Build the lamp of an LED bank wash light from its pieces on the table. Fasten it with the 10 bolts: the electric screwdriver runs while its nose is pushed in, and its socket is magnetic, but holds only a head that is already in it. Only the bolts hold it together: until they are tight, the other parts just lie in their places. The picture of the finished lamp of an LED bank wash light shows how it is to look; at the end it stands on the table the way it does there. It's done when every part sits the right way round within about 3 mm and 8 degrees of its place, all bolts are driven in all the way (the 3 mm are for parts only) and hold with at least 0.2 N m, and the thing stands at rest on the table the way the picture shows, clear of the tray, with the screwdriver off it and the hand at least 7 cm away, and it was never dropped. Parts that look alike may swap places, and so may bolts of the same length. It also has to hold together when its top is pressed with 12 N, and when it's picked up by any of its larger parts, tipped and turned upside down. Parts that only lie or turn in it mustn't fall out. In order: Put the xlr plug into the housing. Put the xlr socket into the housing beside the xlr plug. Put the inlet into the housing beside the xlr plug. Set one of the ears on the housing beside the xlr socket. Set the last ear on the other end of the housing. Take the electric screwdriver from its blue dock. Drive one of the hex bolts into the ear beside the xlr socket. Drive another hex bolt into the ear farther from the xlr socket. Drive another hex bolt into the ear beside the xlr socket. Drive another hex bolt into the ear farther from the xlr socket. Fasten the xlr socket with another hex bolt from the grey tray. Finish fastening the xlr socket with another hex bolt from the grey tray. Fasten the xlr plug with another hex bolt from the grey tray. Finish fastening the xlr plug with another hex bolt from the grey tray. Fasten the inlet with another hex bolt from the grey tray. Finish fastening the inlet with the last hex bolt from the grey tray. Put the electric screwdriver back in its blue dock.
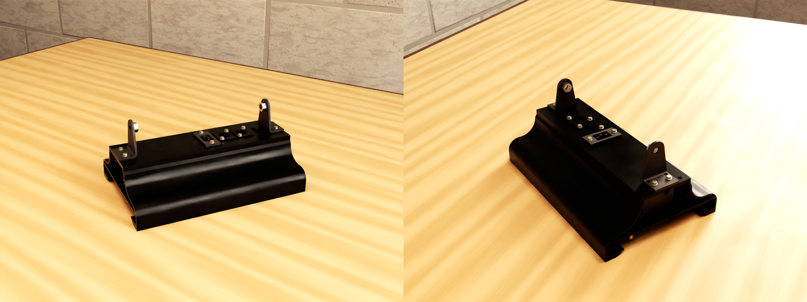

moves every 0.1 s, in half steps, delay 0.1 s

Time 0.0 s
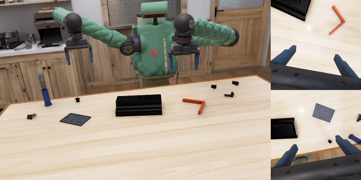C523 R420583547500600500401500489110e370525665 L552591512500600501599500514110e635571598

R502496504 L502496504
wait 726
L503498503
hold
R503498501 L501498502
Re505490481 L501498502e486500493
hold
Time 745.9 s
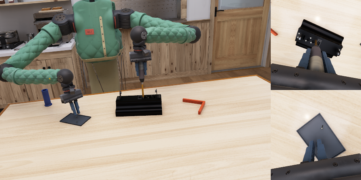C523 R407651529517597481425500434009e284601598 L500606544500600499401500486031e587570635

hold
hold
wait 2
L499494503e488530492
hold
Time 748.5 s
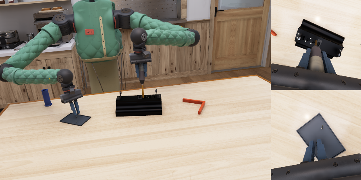C523 R407650529517597481425500434009e284601597 L500608544500600499401500486031e586575636

hold
L501506502
hold
L499506503
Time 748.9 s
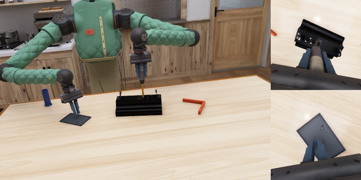C523 R407650529517597481425500434009e284601597 L500608544500600499401500486031e586575636

hold
L501506502
L501506502
hold
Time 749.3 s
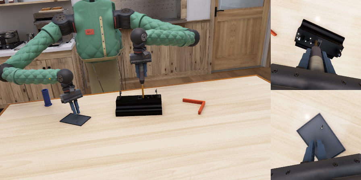C523 R407650529517597481425500434009e284601597 L500608544500600499401500486031e586575636

hold
hold
L501506502
hold
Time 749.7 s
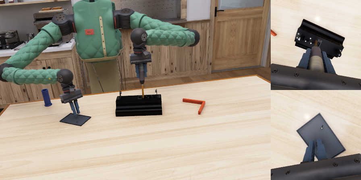C523 R407650529517597481425500434009e284601597 L500608544500600499401500486031e586576636

L501506502
hold
L499506503
hold
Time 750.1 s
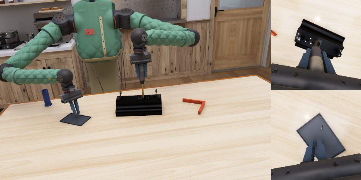C523 R407650529517597481425500434009e284601597 L500608544500600499401500486031e586576636

L501506502
L501506502
hold
L499506503
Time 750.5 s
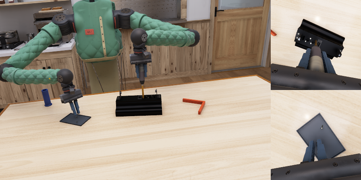C523 R407650529517597481425500434009e284601597 L501609544500600499401500486031e586576636

hold
hold
hold
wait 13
R499508503500494500500
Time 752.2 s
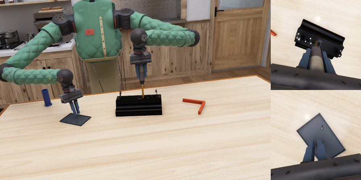C523 R407650529517597481425500434009e284601597 L500609544500600498401500486031e586576636

R499520503500490500500
R499522503500492500500
R501516502
R501512502
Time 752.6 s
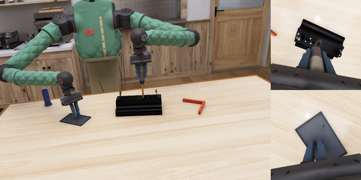C523 R407655530518597482429500430009e284602598 L500609544500600498401500486031e586576636

R498508501
R498506501
R499504503
R501502502
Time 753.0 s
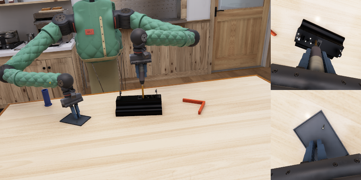C523 R407657530518597482429500430010e284603599 L500609544500600498401500486031e586576636

L501508502
hold
hold
Re514536513
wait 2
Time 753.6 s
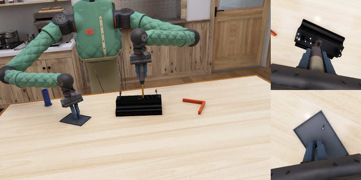C523 R407657529518597482429500430010e285606600 L500609544500600498401500486031e586576636

hold
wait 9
R501502502500498500491
hold
hold
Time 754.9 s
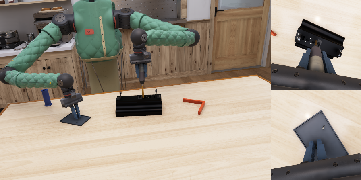C523 R407657529518597482429500429008e285607600 L500609544500600498401500486031e586575636

hold
R499500503 L501506502
R499496503 L501502502
R499486503 L501496502
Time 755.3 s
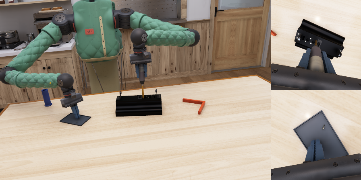C523 R407657530518597482429500429002e285607600 L500609544500600499401500486031e586575636

R499474503 L499486503
R499470503 L499476503
R501476502 L500462500
R501484502 L499454503e498470486
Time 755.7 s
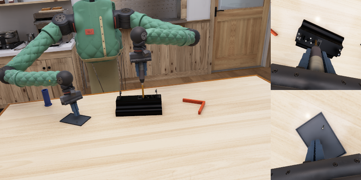C523 R407652529518597482429500429002e285606600 L501605544501600498401500486031e586574635

L497460503e501462487
L497472503
R498496501 L497486503
hold
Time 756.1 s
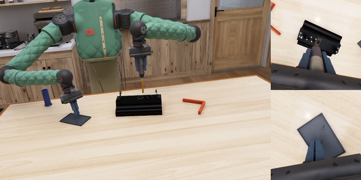C523 R407651530518597482429500429002e285605599 L500599544501600498401500486031e587568634

hold
L498494501
hold
hold
L499496503
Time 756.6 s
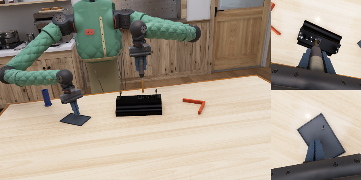C523 R407651530518597482429500429002e285605599 L501599544501600498401500486031e587568634

hold
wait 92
R498498501499502498500
R498496501504508498500 L494488502500502500500
R496496502509514496500 L488480503498508501500e493492488
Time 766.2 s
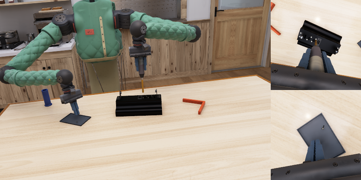C523 R407651529518597482429500430002e285605600 L501599544501600498401500486031e587568634

R496496500517524495500 L471470504494520502500
R495494498525534492500 L452462505493534503500
R495492498529542492500 L434462504489548505500
R493492499532544493500 L424462504487556505500
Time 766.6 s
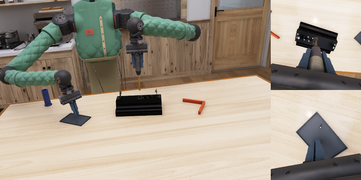C523 R407651529520598491418511444002e286607599 L495594544499600495400499501031e586566632

R494492496533544495500 L419464504484560504500
R494492496532544498500 L419468504484560503500
R495490498532544499500e527506486 L419478504483558501500
R494490496533542501500 L419488504482556499500
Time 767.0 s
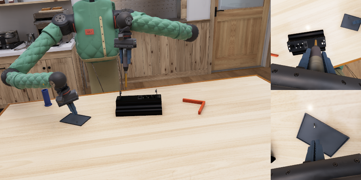C523 R405650528523597507405524479002e290610599 L477587545492599486411499545031e580565625

R494488496532542504500 L416498507482558499500
R495490498534542508500 L416508507481556497500
R495490498534540509500 L416510507479556496500
R494490496534540509500 L415510505478556494500
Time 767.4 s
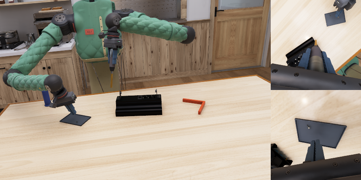C523 R403648527526594524404522517002e294610597 L458587546485596478438509578031e573566617

R494490496531538511500 L423512502480552493500
R494490496529536512500 L425516503480554493500
R495492498524526510500 L431524505477552492500e468512476
R498494501516516506500 L433534507475552491500
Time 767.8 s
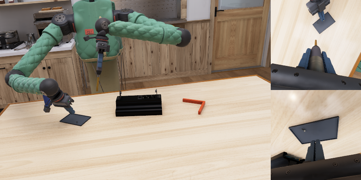C523 R402647526528588539413506549002e298611595 L440591547479593470477525594031e565569610

L432540505474552489500
R501496502501502502500 L434544502475552487500
L435544501474550485500
L437544501475548487500
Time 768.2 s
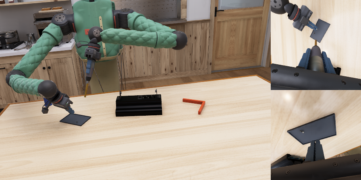C523 R401647526528586543417500555002e299611594 L425600547474589462517543589031e559572606

L451538497481534491500
L467532494487522495500
L482524494
L494514496497502499500
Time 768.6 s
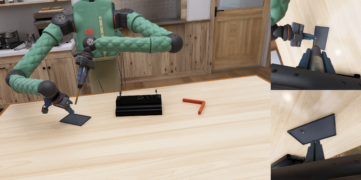C523 R401647526528586543417500555002e300611594 L414610547469585457543553573031e552575602

L500504500
hold
hold
hold
hold
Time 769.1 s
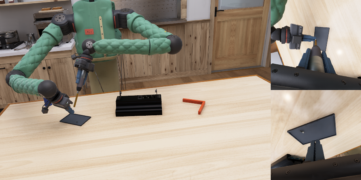C523 R401647526528586543417500555002e299611594 L413612546469585457544553572031e551576602

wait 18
L501496502
L497502499497502499500
L497508497497506497500
L497508497497506497500
R501496502 L497506497497506497500
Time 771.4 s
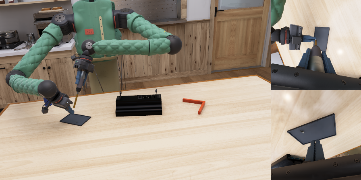C523 R401647526528586543417500555002e299611594 L412614545470585456547553571031e551577602

L499504498497506497500
L500500500497506497500
L501498502
hold
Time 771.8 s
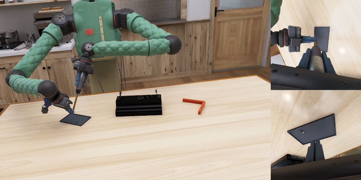C523 R401647526528586543417500555002e299611594 L411616544470584456551554567031e550577601

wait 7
L503496503
L503498503500502500500
L502498504
L500498504
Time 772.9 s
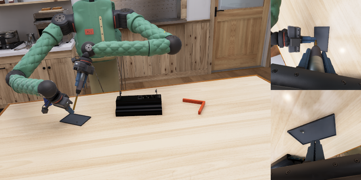C523 R401647526528586543417500555002e299611594 L411616544469584456552554567031e550577601

L499496503503496501500
L498494501504490505500
L500496500502494504500
L504496498497506497500
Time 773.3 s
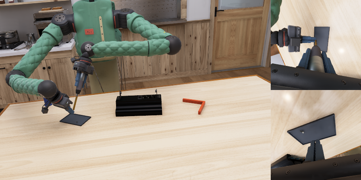C523 R401647526528586543416500555002e299611594 L411616544470585456549553569031e550577601

L505496502495516493500
L504498505494518492500
L502498506496506495500
L500496504503492503500
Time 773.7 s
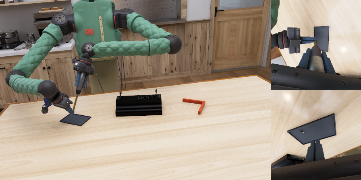C523 R401647526528586543417500555002e299611594 L412616544469584456557553563031e550576601

L499496503508482508500
L500498500507480510500
L501498502505488507500
hold
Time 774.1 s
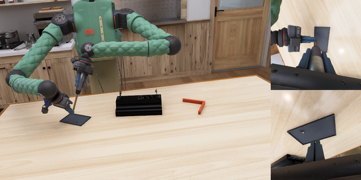C523 R401647526528586543417500555002e299611594 L411616544470584456547554570031e549578601

L501496502501498502500
hold
L501496502500500500500e493530503
Re509498492
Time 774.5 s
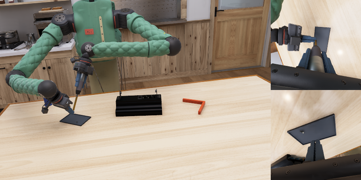C523 R401647526528586543417500555002e299611594 L411616544470584456545553572031e549579601

hold
hold
hold
hold
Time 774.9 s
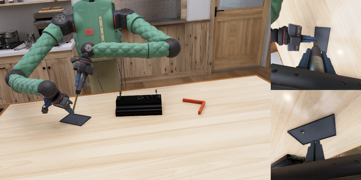C523 R401647526528586543417500555002e299611594 L411616544470585456545553572031e549582602

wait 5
R503496503500500500514
R502496504500500500509
hold
R501496502
L503492503
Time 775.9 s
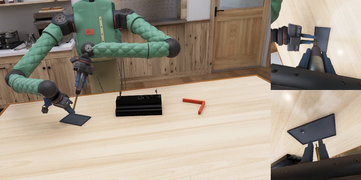C523 R401647526528586543417500555011e299611594 L411616544470585456545553572031e549582602

L505486507
L509476511
L517460515502500499500
R503498501497498499500 L524444516506500498500
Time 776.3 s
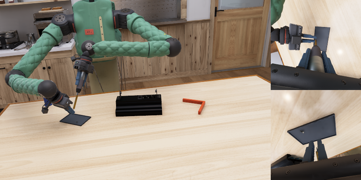C523 R401647526528586543417500555011e299611594 L412613545470585456545553572031e550581602

R502498499493496499500 L530430515508500494500
R504500498487490499500 L539426510510500493500
R507500495476482499500 L549432508510500493500
R509498492470478500500 L560446507510500493500
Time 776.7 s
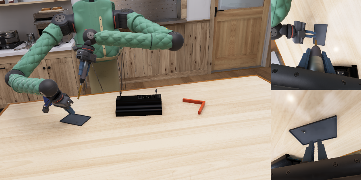C523 R402647525526589538413504550011e299610594 L419599547473589462547546575031e554572602

R511498489465476500500 L576458509511500491500
R511500489466474501500 L587470511513500490500
R511500489467472503500 L591476509512500493500
R511500489467472503500 L591476509512500493500
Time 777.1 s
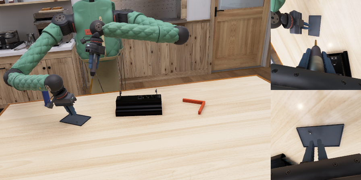C523 R404648522520596519406514530011e297609594 L436592549479593470550536579031e562564607

R509500490466472506500 L593478510512500493500
R509498490466472508500 L589482510512500493500
R509498490469472509500 L586480509511500491500
R507498491470472511500 L586476507511500491500
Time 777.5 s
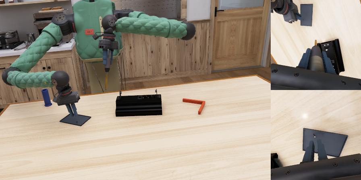C523 R406648519514599498401514505011e295606593 L456588551484597479552526582031e574560617

R507498491471472512500 L588476508512500493500
R507500491473474514500 L588478508512498493500
R507506495479480511500 L586482507511498491500e529482533
R503512497485486506500 L584492508511500491500
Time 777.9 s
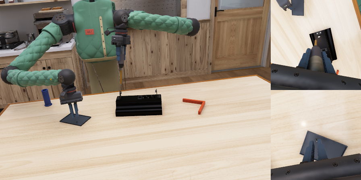C523 R408648516507598479402503483011e295604592 L475584553490599488552515584031e583556626

R500510500493494503500 L575510507511500491500
R499508503 L563532506511500491500
L546550507512500493500
L531556506508500494500
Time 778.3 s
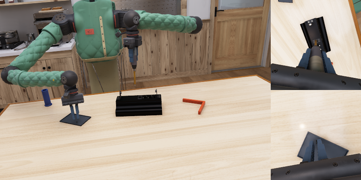C523 R408651516505597475402500478011e295604592 L491589554496600497553505585031e589554634

L520552507505500496500
L510536504
L503522503502500499500
L499510503
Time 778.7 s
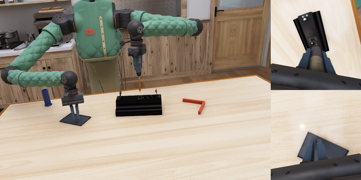C523 R409651516505597475402500479011e295604592 L496600555498600501553500585031e591559637

hold
L496496502
hold
hold
hold
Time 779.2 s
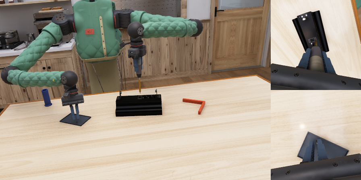C523 R409651516506597475402500479011e295604592 L496601555498600501553500585031e590559637

hold
hold
hold
hold
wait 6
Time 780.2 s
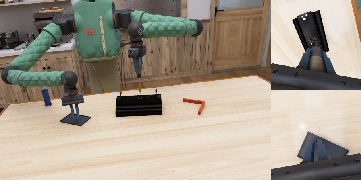C523 R409651516506597475402500479011e295604592 L496601555498600501553500585031e590559637

hold
hold
hold
hold
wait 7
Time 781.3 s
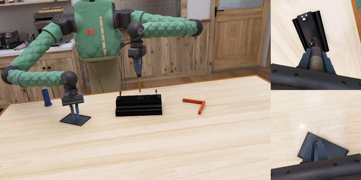C523 R409651516506597475402500479011e295604592 L496601555498600501553500585031e590559637

hold
hold
hold
hold
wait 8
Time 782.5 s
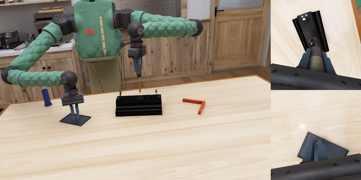C523 R409651516506597475402500479011e295604592 L496601555498600501553500585031e590559637

hold
hold
hold
hold
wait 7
